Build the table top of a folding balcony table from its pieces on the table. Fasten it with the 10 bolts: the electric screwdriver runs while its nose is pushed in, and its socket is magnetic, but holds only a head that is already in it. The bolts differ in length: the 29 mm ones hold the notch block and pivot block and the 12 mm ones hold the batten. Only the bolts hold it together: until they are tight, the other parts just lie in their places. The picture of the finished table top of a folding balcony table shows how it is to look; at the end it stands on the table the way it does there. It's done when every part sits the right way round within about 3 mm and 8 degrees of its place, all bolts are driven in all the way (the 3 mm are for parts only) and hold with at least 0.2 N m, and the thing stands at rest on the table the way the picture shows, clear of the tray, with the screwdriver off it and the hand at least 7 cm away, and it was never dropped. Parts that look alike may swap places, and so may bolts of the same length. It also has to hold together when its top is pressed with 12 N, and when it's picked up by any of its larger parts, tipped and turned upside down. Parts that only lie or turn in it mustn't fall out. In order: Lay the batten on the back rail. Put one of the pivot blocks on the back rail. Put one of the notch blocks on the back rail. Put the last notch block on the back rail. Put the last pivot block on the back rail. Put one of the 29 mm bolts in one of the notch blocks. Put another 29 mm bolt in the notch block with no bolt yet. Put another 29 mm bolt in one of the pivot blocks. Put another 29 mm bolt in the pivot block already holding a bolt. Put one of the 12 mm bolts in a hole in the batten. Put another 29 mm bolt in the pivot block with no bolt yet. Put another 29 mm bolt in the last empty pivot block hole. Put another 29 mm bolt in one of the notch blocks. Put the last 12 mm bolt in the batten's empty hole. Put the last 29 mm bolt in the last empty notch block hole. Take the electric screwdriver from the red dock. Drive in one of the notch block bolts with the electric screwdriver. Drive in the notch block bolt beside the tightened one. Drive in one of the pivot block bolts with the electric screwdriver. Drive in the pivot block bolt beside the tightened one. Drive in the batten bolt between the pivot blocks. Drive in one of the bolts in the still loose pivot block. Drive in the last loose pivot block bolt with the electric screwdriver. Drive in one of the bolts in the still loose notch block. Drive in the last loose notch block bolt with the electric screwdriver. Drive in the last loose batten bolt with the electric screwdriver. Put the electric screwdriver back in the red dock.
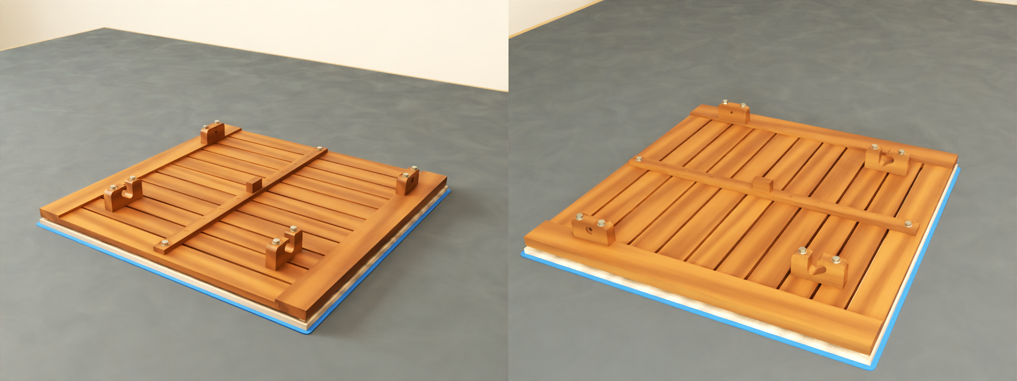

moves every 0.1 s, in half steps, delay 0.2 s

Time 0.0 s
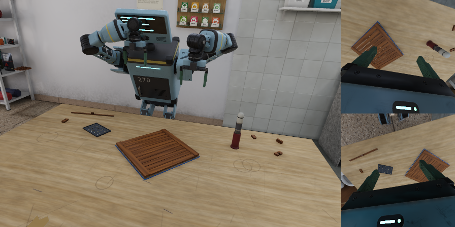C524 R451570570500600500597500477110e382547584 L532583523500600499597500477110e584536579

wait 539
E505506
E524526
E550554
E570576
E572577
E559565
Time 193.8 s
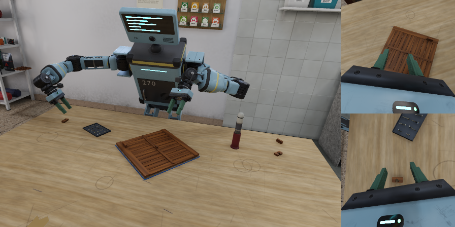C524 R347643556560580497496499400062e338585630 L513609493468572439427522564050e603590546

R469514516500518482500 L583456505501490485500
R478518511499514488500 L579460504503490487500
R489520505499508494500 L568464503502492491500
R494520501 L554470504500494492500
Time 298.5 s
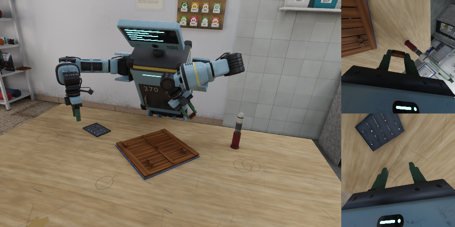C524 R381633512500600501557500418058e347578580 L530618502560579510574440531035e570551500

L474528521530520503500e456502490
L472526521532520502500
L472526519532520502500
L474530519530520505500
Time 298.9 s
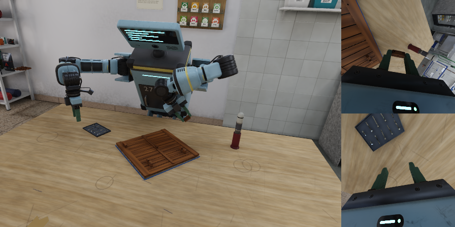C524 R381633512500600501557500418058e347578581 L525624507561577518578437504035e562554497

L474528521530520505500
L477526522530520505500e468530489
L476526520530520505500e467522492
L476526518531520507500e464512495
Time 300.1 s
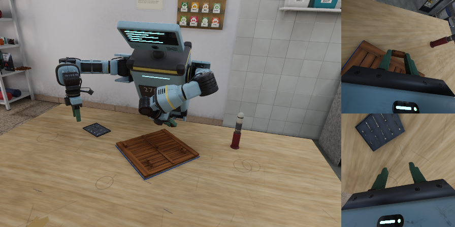C524 R381633512500600501557500418058e347578580 L508641520565565540569471434035e542575491

L474522519529516509500
L478524518525514510500e472526505
Re500504500 L485530514520510507500
L492528508511506503500
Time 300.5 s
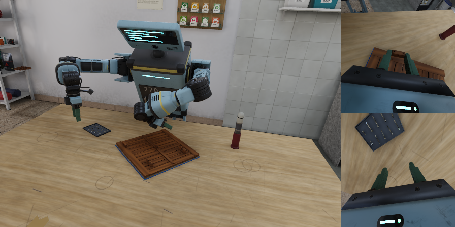C524 R381634512501600501557500418058e347578581 L503646524566560546561493421035e535582492

L499524504
L500512500500500502500
L500506500
L500502500500500500500
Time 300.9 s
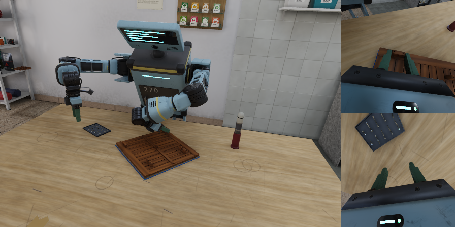C524 R381633512500600501557501418058e347579580 L501652525566558548558500419035e533587492

L500500500
hold
hold
hold
hold
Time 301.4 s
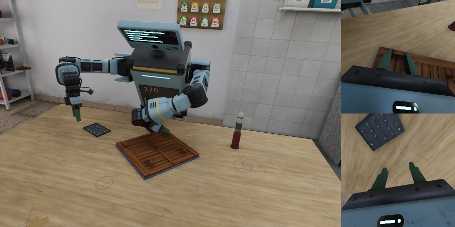C524 R381634512500600501557500418058e347579580 L501652525566558548558500419035e533587492

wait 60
L500502500
L498506500
L499508502
L500508502
L500508500e492498502
L500508498
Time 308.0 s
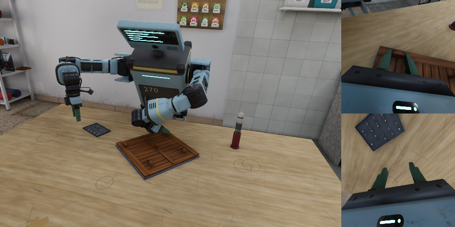C524 R381634512500600501557500418058e347579580 L501654526566558548558500419035e533588492

L498506499
L500506500
L502504500
R500500500 L500500500
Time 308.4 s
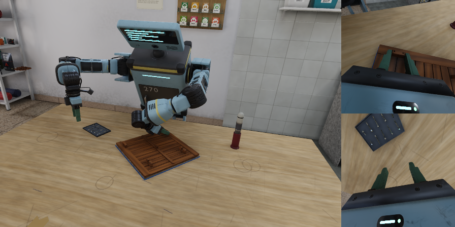C524 R381634512501600501557500418058e347578580 L501655525566558548558500419035e532588493

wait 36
L502500500
hold
hold
L500500500500502498500
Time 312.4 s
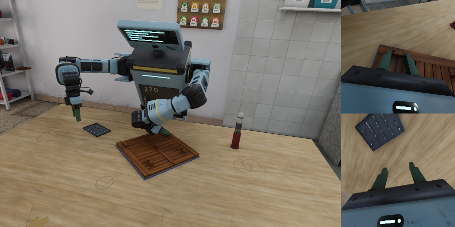C524 R381634512501600501557500418058e347578580 L501655525566558548559500419035e532588493

hold
hold
hold
hold
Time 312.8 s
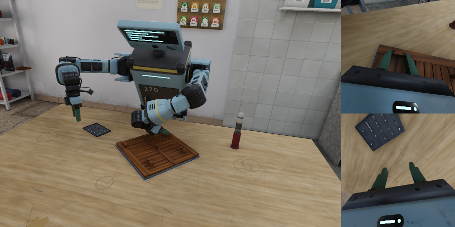C524 R381634512500600501557500418058e347578580 L501655525567557547558500418035e532588493

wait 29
L500500500500500500514
L500500500500500500512
L500500500500500500505
hold
hold
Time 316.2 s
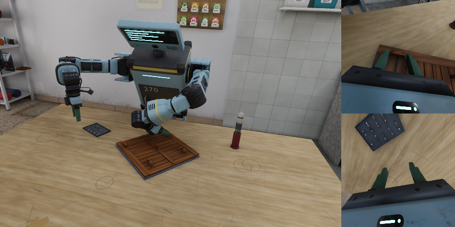C524 R381634512500600501557500418058e347578580 L501655525567557547558500418050e532588493

L500494500
L502484500
L502470500
L500460500
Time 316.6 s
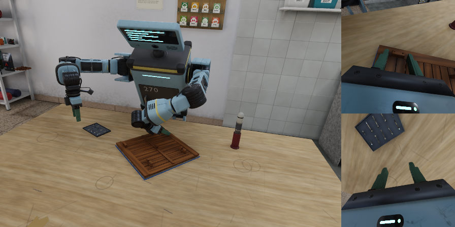C524 R381634512501600501557500418058e347578580 L501653525567557547558500418050e532587493

L498462500
L498472500
L500486500
hold
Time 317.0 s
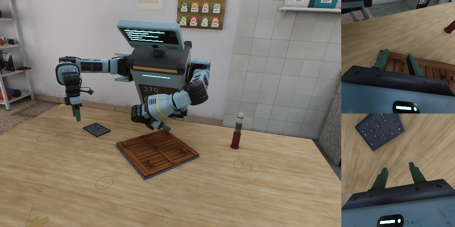C524 R381634512501600501557500418058e347578580 L501646525567558547558500418050e534583492

hold
L500500500
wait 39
R500494500e500508500 L502492500e512512499
R500478500e500512500 L502478500e527536501
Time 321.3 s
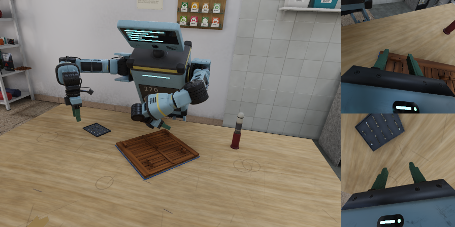C524 R381634512500600501557500418058e347578580 L501645525567557547558500418050e534582492

R500462500498500500500 L502462500e531540507
R500450498e504490501 L500452500498500500500
R500442500 L500444500e507462513
R500444502 L500442500e503446514
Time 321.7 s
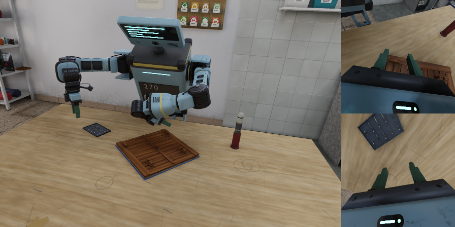C524 R381625511500600500557500418058e348578581 L501637525567558547558499418050e539586493

R500448500e512480499 L500450500e500442515
R502464500 L500462500e498452515
R500484500502500500500e512506499 L500478502502500500500e499472513
R500498500502500500500 L500496502
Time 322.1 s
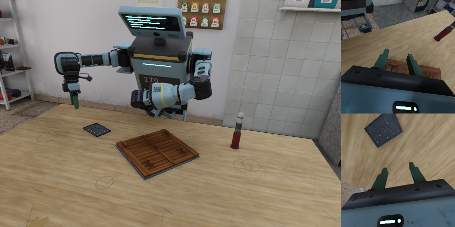C524 R381615512500600500557500418058e349573581 L501627525567558547558499418050e539577494

L500504502502500500500
hold
hold
hold
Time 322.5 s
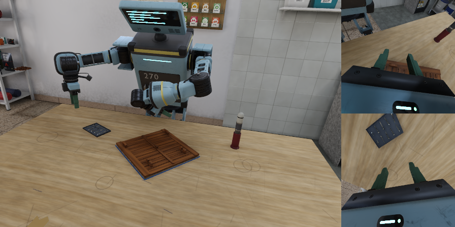C524 R381615512501600501557501418058e351574580 L501626526567557548558500418050e539574496

hold
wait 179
R502504501502500500500 L503498497499500502500
R507510502505498497500 L512496491495500505500e517480496
R514520505512494491500e508518490 L526490481491500513500e537454493
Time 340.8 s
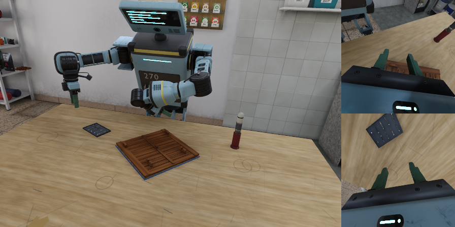C524 R381614512501600501557501418058e351574580 L501626526567558547558500418050e539574496

R523532509519490485500 L544484468486500520500e564428492
R529542509522488480503 L560480458482500527500e584408497
R532546511526486479500 L568476452481500530500e603410507
R532544513525486477492 L568470450479500530500
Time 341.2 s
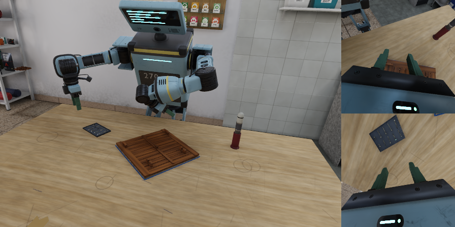C524 R385620513509599512562504421058e353578577 L509623520559569542558500418050e552559495

R533542514525486477500e514510474 L566470450479500530500
R532542513525486477493 L562470453479500530500
R532542511525486475500e519512468 L562472453478500528500
R532544513525488475494 L564472451478500528500e611484555
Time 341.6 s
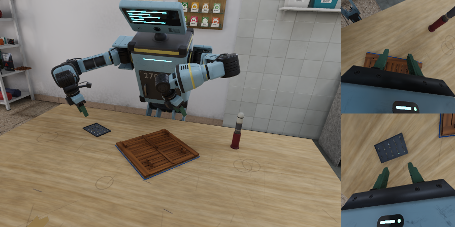C524 R391629516521593530570507429052e356581572 L522618511544584531558500418050e571550498

R530542511525488475500e525520469 L564470453479500530500
R530542511524488473492e529516466 L563468455480500528500
R527540510522490474500e531514466 L560470458480500528500
R523538509519492479496 L552472462482500525500
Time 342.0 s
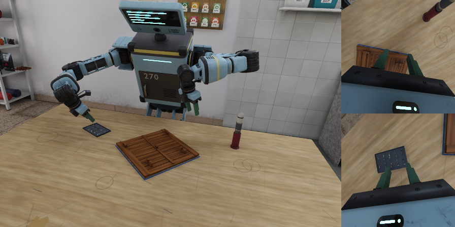C524 R398638518534580549578506437041e361585565 L536612501523596516558500418050e597547510

R520536507514492482500e529518474 L546478468485500520500
R514532505509494487500 L533486475489500515500
R506524500e515504486 L520492483492500508500
R500518500502500500500 L510496489
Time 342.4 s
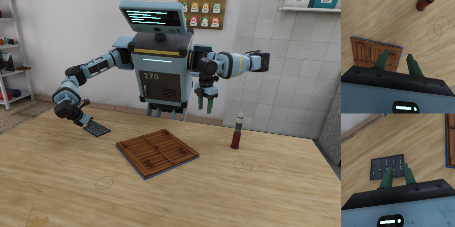C524 R403646520543565563582501443029e367589559 L548606493504600503558500418050e614550525

L503498497499500502500
hold
hold
hold
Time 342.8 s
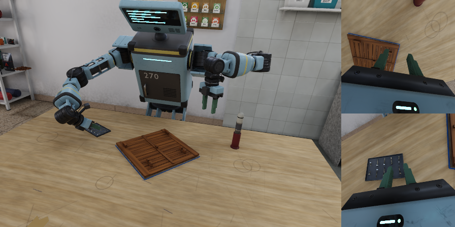C524 R404650520544562565583500444029e370590557 L551605490499600499558500418050e617552529

hold
hold
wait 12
R502502501500500500481
R503506503500498500500
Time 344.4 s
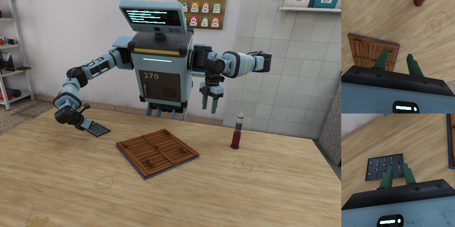C524 R404650520544563565583500444029e370590557 L551605490499600499558500418050e617551529

R503510503
R501510504500498500500
R500510502
R500510500
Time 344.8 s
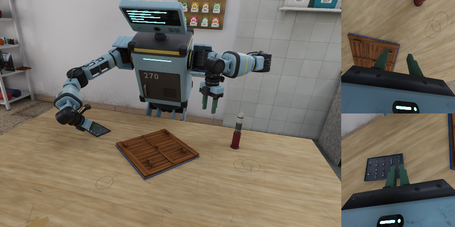C524 R404651521543563565583500445010e370590557 L551605490499600499558500418050e617551529

R500512500
R500512502
R500510502
R500512500
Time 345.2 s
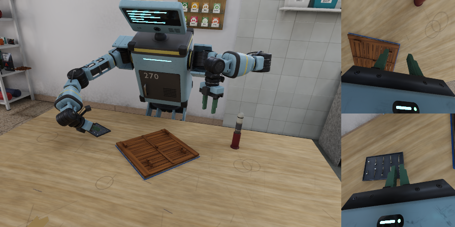C524 R404654521543563565584500445010e371591556 L551605490499600499558500418050e617551529

R500512500
R500512500
R500510500
R500508500
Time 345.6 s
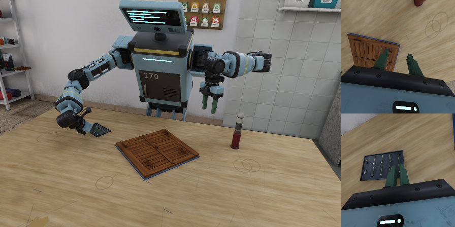C524 R404657521543563565584500445010e372593556 L551605490499600499558500418050e617551529

R500508500
R498508500
R498506500
R500504500
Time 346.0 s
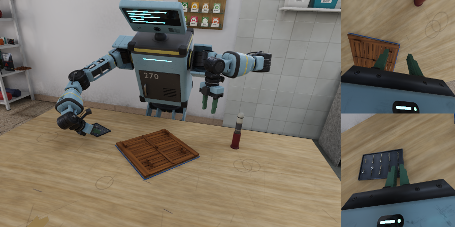C524 R404659521543563565584500445010e372594556 L551605490499600499558500418050e617551529

R501504498
R500506498
R500506500
R500504500
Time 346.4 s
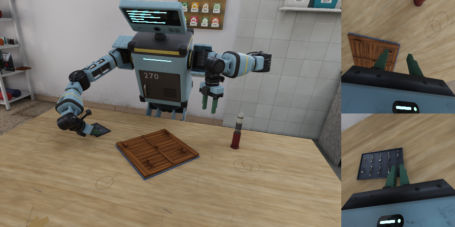C524 R404660521543563565584500445010e373594555 L551605490499600499558500418050e617551529

R500500500
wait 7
R500498500
R499498502
R493498504
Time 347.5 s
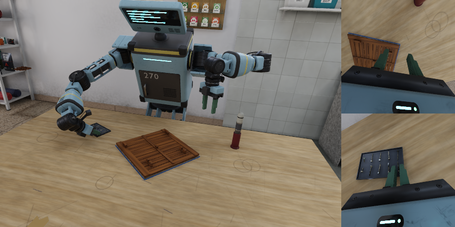C524 R404660521543563565584500445010e373594555 L551605490499600499558500418050e617551529

R491500506
R493502506
R497502503
hold
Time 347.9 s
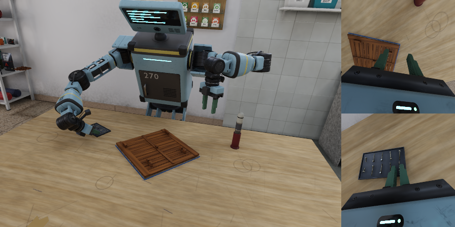C524 R403659522543563565584500445010e372594556 L551605490499600499558500418050e617551529

R501500498
hold
hold
R502500500
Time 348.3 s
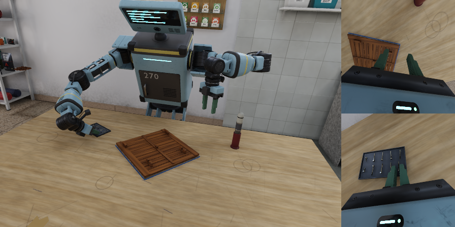C524 R403660522543563565584500445010e372594556 L551605490499600499558500418050e617551529

hold
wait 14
R500500500500502500500
R500500500500508500500
R500502502500514500500
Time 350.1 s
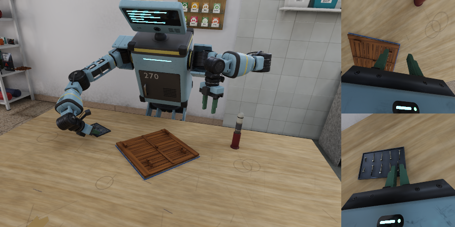C524 R403660522543563565583500445010e372594556 L551605490499600499558500418050e617551529

hold
R500504502
R500504500
R500504500
